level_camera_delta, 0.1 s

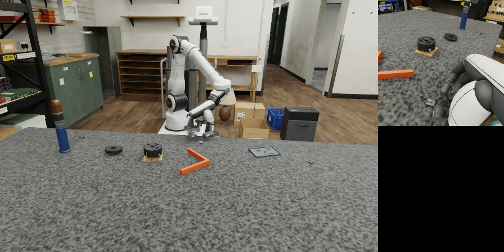R 54 471 1045, 4 86 -51, -99 -4 -15, 11, tips 24 43 155, 25 90 157, 9 62 105, -14 57 94, -30 55 84. Base. Camera 487, 0 36 93, 100 -1 0

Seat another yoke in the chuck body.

R501503496500500500501t500501500i500500500m500500500r500500500l500500499 B500500500
